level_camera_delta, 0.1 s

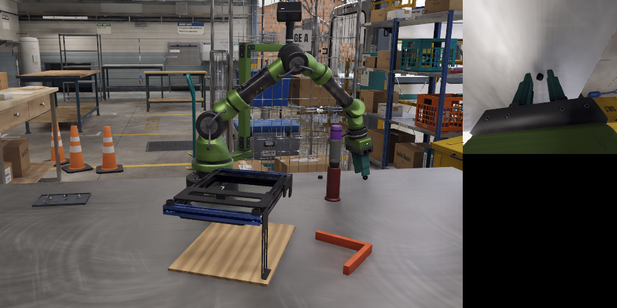R 451 397 1475, 21 98 7, -30 0 95, 30. Camera 431, 0 22 97, 100 0 0

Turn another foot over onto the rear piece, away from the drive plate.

R499500503500518500500
